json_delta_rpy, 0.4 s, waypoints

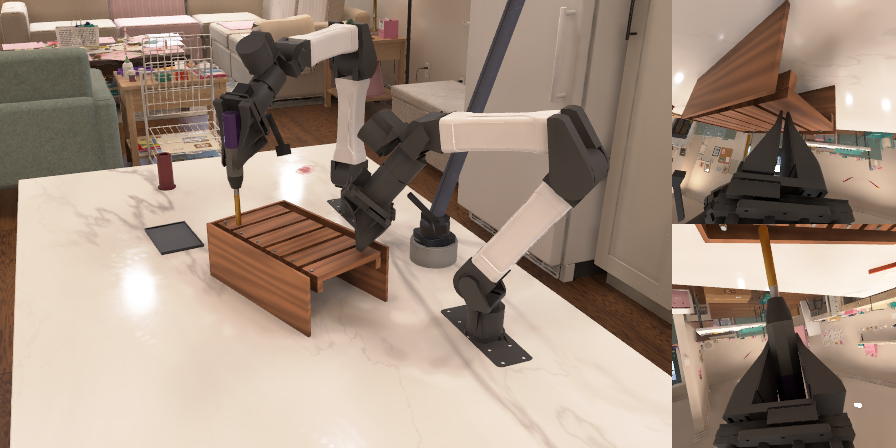R 411 -39 1014, 66 54 -52, -63 78 0, 30. L 220 129 885, 56 -28 -78, 45 89 0, 5. Camera 699 1231 1443, -33 -86 -40, -93 36 0

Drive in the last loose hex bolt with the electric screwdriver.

{"right": {"position": {"x": 14.4, "y": -31.9, "z": 10.4}, "rotation": {"roll": 0.6, "pitch": -1.0, "yaw": -6.7}, "grip": 0.27}}
